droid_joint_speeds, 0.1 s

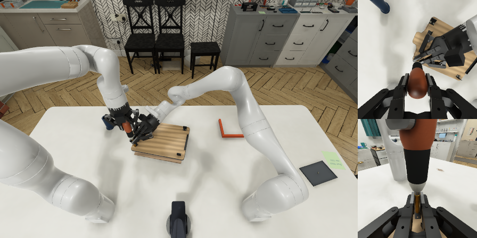R joints 20 70 -29 70 133 -70 -52, 349 212 899, -68 67 -30, 71 71 0, 10. L joints 19 2 -3 114 1 64 -35, 339 220 1024, 1 0 -100, 22 -97 0, 34. Camera -84 -1 1581, 63 -1 -77, -1 -100 0

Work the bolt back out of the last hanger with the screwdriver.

[0.00, 0.00, 0.00, 0.00, 0.00, 0.00, 0.00, 0.70, 0.00, 0.00, 0.00, 0.00, 0.00, 0.00, 0.00, 1.00]
